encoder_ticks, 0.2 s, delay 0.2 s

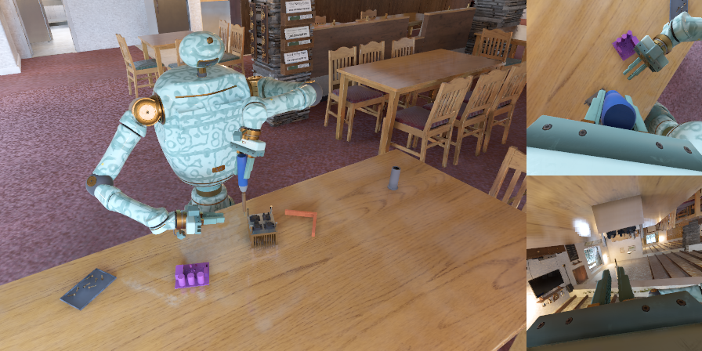R joints 23 48 -38 100 144 -48 102, 454 -128 146, 26 95 -16, -97 26 0, 13. L joints 108 16 -90 96 121 -86 36, 475 -44 313, 12 -32 -94, -94 -35 0, 32. Torso joints 319. Base. Camera 1409 -492 930, -74 42 -52, 50 86 -2
2313,2600,1611,3191,3691,1497,3212,13,3277,2233,1028,3143,3428,1071,2455,32,319,0,0,2048

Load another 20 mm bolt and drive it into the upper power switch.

2324,2748,1607,3188,3698,1429,3278,13,3254,2312,1030,3178,3423,1067,2410,0,319,0,0,2048
